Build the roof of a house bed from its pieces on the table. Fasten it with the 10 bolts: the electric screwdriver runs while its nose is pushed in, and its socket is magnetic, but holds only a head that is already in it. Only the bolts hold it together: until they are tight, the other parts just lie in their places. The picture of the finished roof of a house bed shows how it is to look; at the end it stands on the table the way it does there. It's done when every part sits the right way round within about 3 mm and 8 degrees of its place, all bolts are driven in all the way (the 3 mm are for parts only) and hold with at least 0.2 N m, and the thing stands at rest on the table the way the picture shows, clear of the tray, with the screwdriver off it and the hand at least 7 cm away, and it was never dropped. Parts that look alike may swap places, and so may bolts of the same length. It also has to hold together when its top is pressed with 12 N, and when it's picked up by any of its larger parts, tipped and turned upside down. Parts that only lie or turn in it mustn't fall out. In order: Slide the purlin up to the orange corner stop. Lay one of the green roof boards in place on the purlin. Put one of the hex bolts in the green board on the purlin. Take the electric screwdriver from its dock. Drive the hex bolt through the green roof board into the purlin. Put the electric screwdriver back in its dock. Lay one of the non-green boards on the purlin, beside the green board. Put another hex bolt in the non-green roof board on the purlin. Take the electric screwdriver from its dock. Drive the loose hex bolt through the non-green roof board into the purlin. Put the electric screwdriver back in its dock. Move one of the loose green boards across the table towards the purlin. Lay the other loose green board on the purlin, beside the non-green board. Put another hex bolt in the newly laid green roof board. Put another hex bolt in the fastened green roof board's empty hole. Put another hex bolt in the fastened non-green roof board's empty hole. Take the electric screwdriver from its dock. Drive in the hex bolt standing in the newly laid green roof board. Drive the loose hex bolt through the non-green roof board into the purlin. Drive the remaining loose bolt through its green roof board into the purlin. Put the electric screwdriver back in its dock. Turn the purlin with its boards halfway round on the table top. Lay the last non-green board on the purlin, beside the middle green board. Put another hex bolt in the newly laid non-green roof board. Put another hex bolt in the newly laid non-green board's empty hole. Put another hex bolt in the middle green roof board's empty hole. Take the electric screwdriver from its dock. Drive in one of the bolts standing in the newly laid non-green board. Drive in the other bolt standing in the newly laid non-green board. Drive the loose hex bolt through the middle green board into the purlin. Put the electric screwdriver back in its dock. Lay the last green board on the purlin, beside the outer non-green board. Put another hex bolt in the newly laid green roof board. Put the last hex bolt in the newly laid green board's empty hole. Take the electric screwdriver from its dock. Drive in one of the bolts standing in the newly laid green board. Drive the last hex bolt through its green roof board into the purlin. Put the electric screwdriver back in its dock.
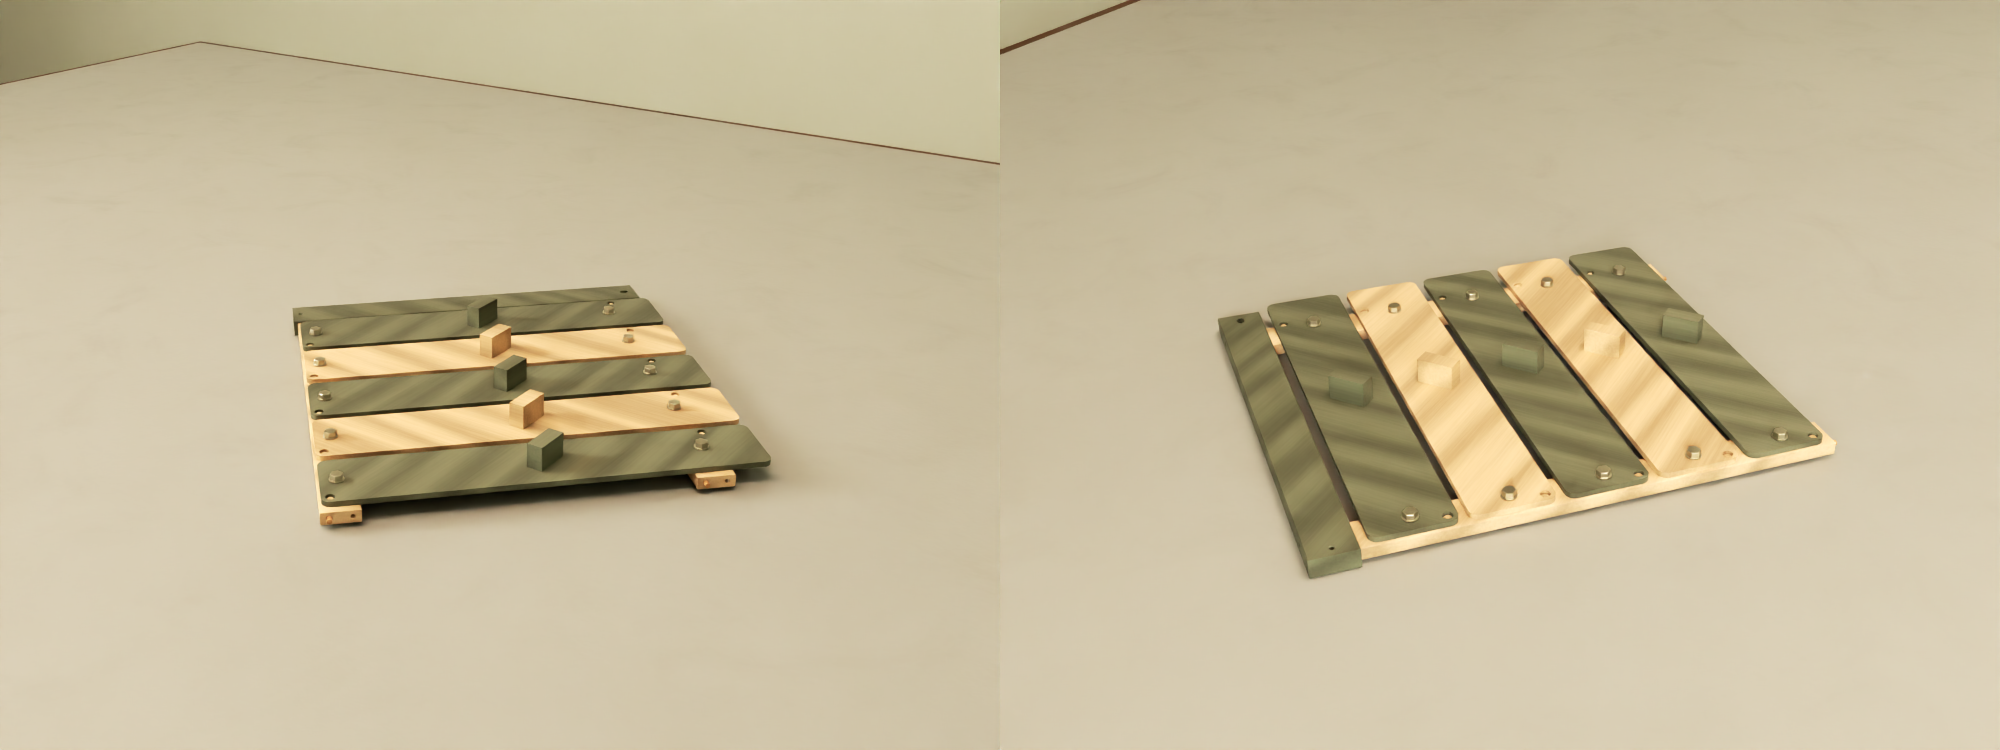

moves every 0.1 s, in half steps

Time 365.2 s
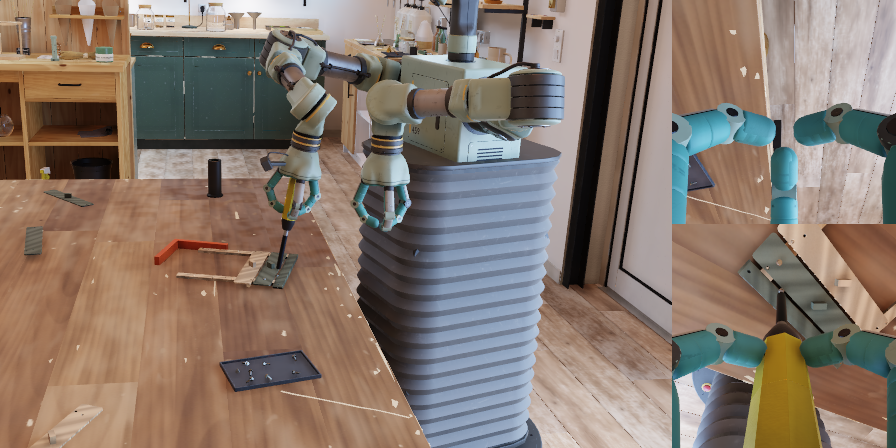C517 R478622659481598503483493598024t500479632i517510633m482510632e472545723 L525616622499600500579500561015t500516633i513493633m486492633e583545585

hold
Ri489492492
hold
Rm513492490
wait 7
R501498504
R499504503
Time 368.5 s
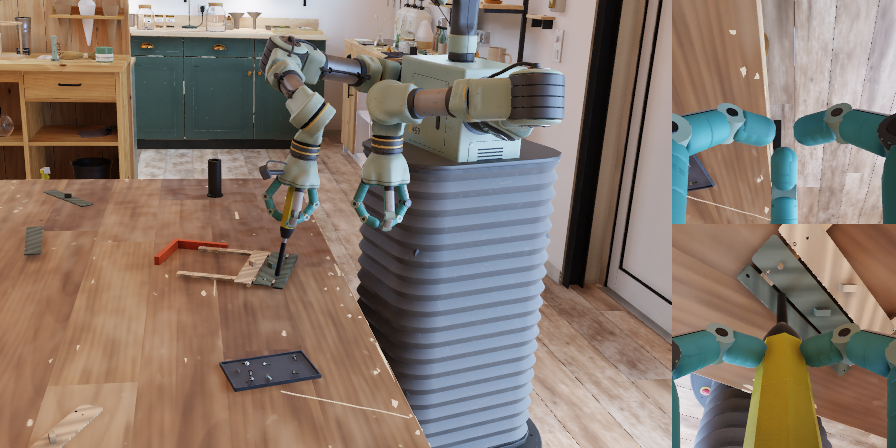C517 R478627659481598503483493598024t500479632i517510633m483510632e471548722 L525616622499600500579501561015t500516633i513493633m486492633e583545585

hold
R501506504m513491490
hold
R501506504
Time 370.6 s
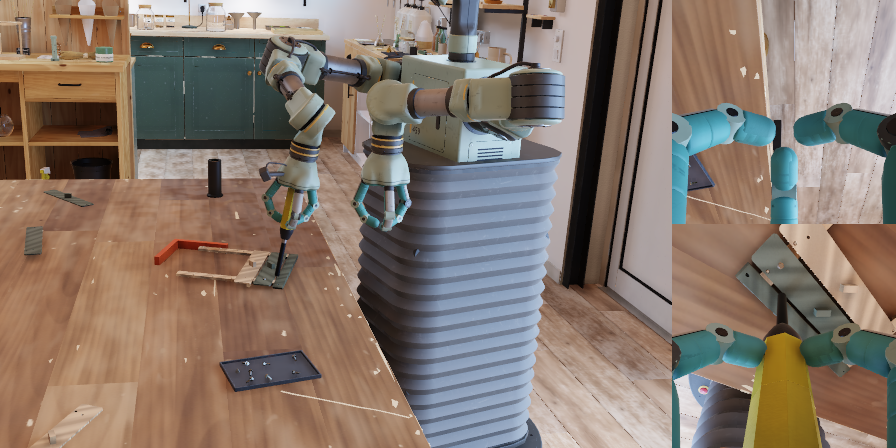C517 R478628659481598504482493598024t500479632i517510633m483510632e471548722 L525616622499600500579501561015t500516633i513493633m486492633e583545585

hold
hold
R501506502
hold
hold
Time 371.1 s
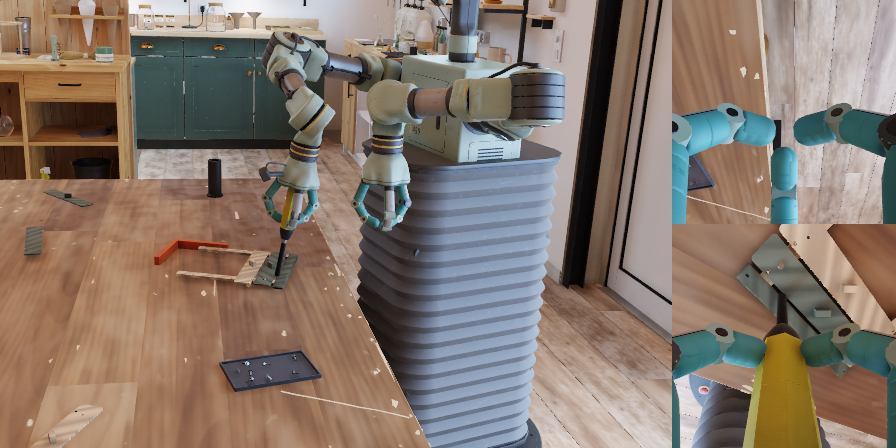C517 R478628659481598504482493598024t500479632i517510633m483510632e472546721 L525616622499600500579501561015t500516633i513493633m486492633e583545585

hold
R503506503
hold
R502508506
hold
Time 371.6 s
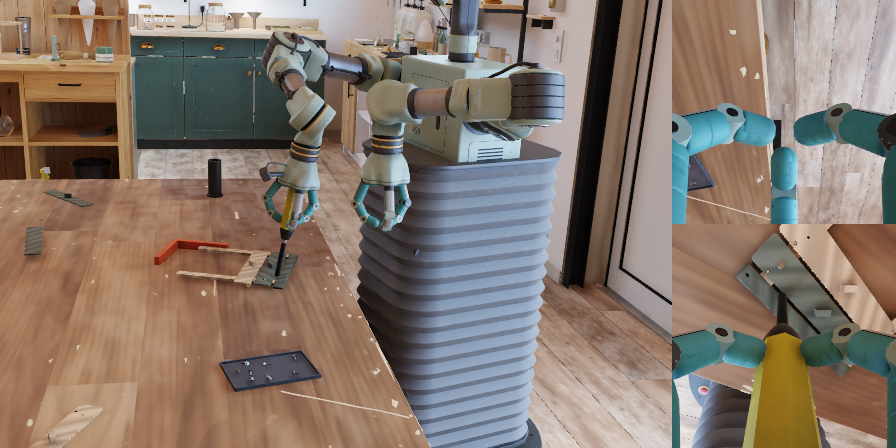C517 R478628659481598504482493598024t500479632i517510633m483510632e473546721 L525616622499600500579501561015t500516633i513493633m486492633e583545585

R501506504
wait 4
Rt500509494
Re502502495
hold
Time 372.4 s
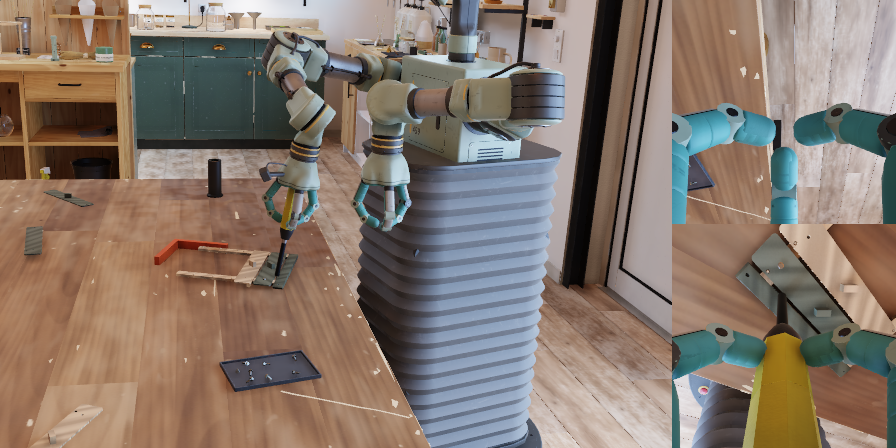C517 R478628659481598504482493598025t500479632i517510632m483510632e473545721 L525616622499600500579501561015t500516633i513493633m486492633e583545585

Ri487493492
R499506503
hold
hold
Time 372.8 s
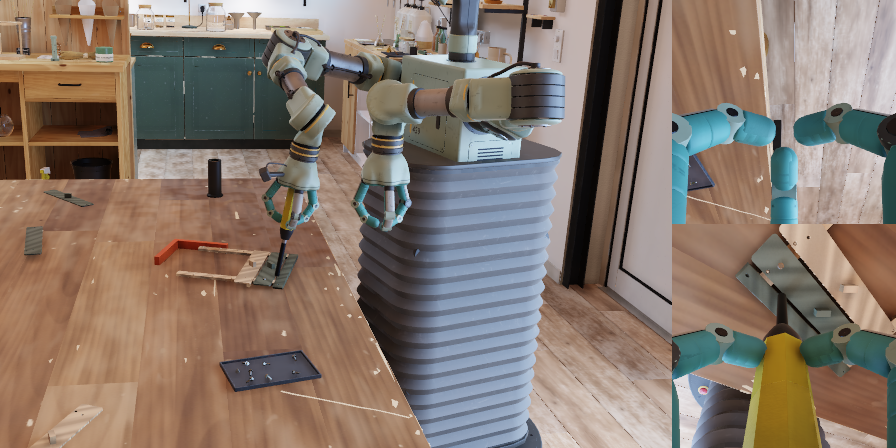C517 R478628659481598504482493598025t500479632i517510632m482510632e473545721 L525616622499600500579501561015t500516633i513493633m486492633e583545585

R503506501
R503506503
hold
R502506506
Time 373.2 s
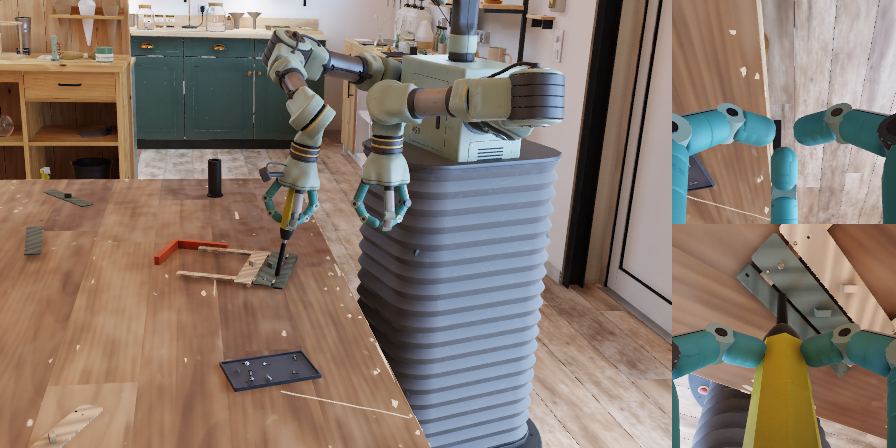C517 R478628659481598504482493598025t500479632i517510632m483510632e473545721 L525616622499600500579500561015t500516633i513493633m486492633e583545585

hold
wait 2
R501506502
hold
hold
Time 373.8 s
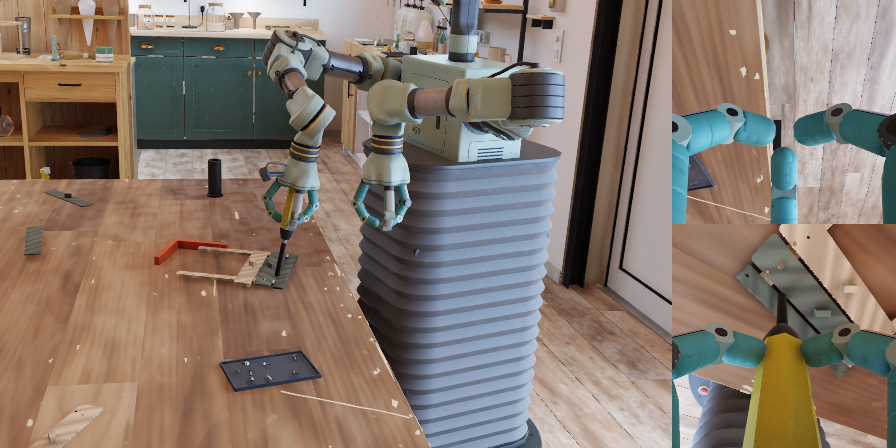C517 R478628659481598504482493598025t500479632i517510632m483510632e473545721 L525616622499600500579501561015t500516633i513493633m486492633e583545585

R501506504
hold
Re501502497
hold
R501500504
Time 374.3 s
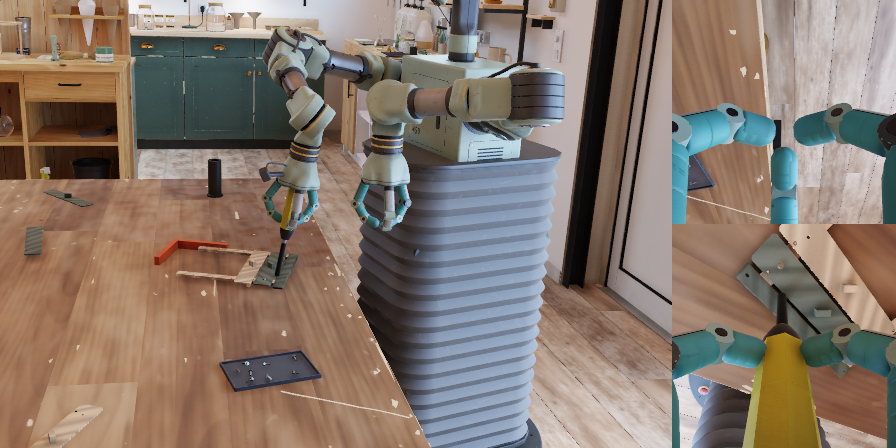C517 R478628659481598504482493598025t500479632i517510632m483510632e473544721 L525616622499600500579501561015t500516633i513493633m486492633e583545585

R501494504
R503488503
R504484505
R506480504
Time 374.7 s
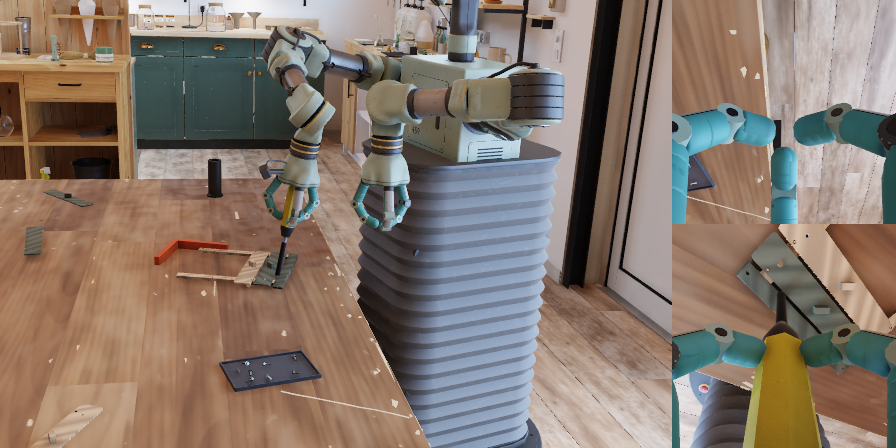C517 R478626659481598504482493598024t500479632i517510633m482510632e474543721 L525616622500600500579500561015t500516633i513493633m486492633e583545585

R505476502
R505478502
R502482506498502501500
R500486506
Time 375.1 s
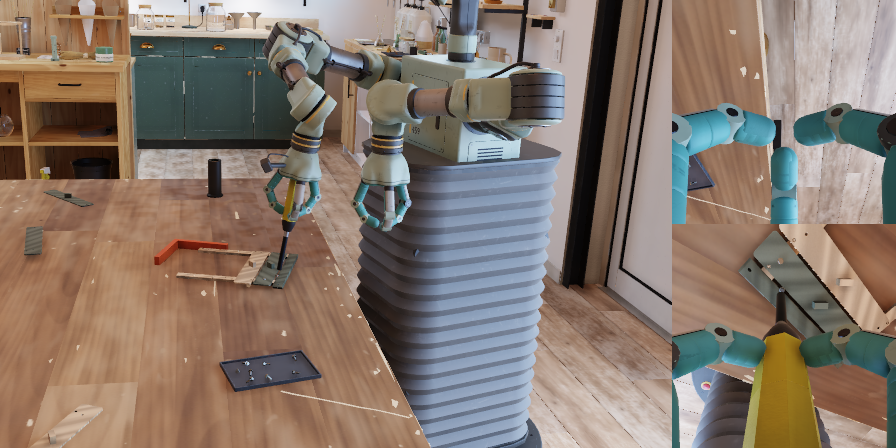C517 R479623660482598503483493598024t500479632i517510633m482510632e474541722 L525616622499600500579501561015t500516633i513493633m486492633e583545585

R498488507i488492491
hold
hold
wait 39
R501500502
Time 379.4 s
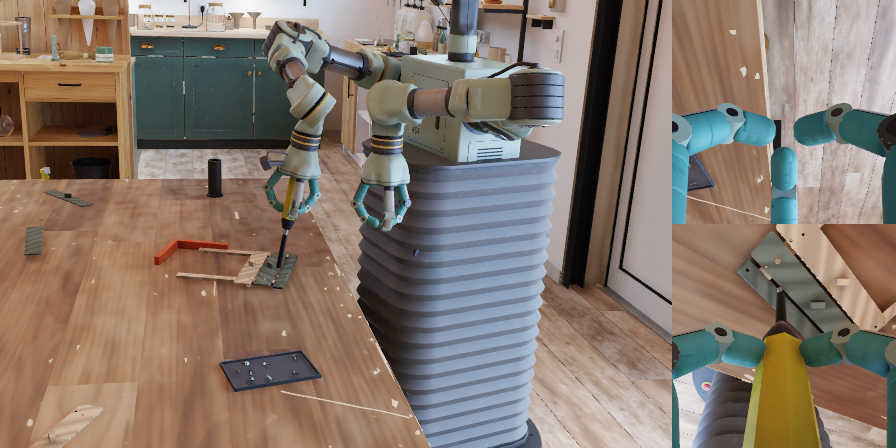C517 R478622660482598503483493598024t500479632i517510633m482510632e473540722 L525616622499600500579500561015t500516633i513493633m486492633e583545585

R498506501
R497510499
R498510501i488491491
R501508502
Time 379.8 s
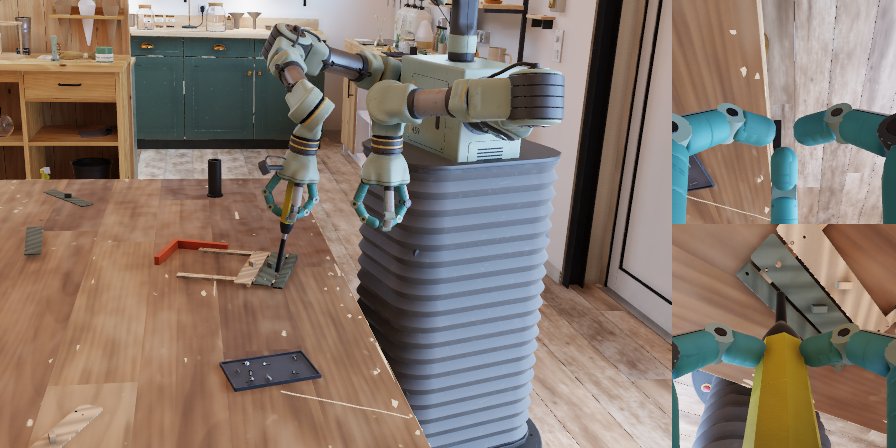C517 R477625659482598503483493598024t500479632i517509633m482510632e473541722 L525616622499600500579500561015t500516633i513493633m486492633e583545585

R503508501
R503508501m513491490
R501508504
R501506504
